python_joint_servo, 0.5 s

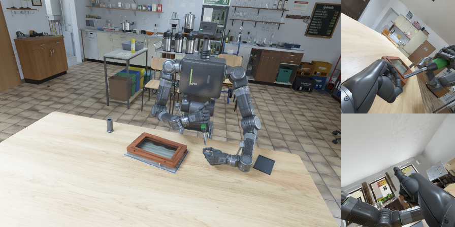R joints 13 10 -34 102 125 -49 -29, 311 106 271, -50 86 9, 71 36 60, 0, tips 66 95 79, 23 37 65, 5 32 60, -11 30 59, -28 35 68. L joints 34 25 -34 55 126 -86 -22, 419 101 91, -69 -72 -12, -71 70 -8, 0, tips 18 -41 106, 19 -53 107, 7 -45 63, -10 -43 56, -22 -42 51. Torso joints 310. Base. Camera 1392 79 779, -87 -17 -45, -23 97 7
right.servo_j([0.234, 0.168, -0.592, 1.779, 2.188, -0.853, -0.507])
right.gripper.move(0.000)
right.move_thumb(0.066, 0.095, 0.079)
right.move_index(0.023, 0.037, 0.065)
right.move_middle(0.005, 0.032, 0.060)
right.move_ring(-0.011, 0.030, 0.059)
right.move_little(-0.028, 0.035, 0.068)
left.servo_j([0.588, 0.435, -0.592, 0.953, 2.192, -1.502, -0.387])
left.gripper.move(0.000)
left.move_thumb(0.018, -0.041, 0.106)
left.move_index(0.019, -0.053, 0.107)
left.move_middle(0.007, -0.045, 0.063)
left.move_ring(-0.010, -0.043, 0.056)
left.move_little(-0.022, -0.042, 0.051)
torso.move(0.310)
base.move(0.000, 0.000, 0.000)

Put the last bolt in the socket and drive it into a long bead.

right.servo_j([0.237, 0.170, -0.593, 1.781, 2.185, -0.853, -0.507])
right.move_thumb(0.064, 0.096, 0.080)
right.move_index(0.023, 0.038, 0.062)
right.move_middle(0.005, 0.037, 0.056)
right.move_ring(-0.012, 0.033, 0.055)
right.move_little(-0.027, 0.036, 0.064)
left.servo_j([0.671, 0.361, -0.583, 0.791, 2.174, -1.661, -0.654])
left.move_thumb(0.018, -0.046, 0.103)
left.move_index(0.021, -0.047, 0.103)
left.move_ring(-0.011, -0.043, 0.056)
left.move_little(-0.021, -0.041, 0.052)
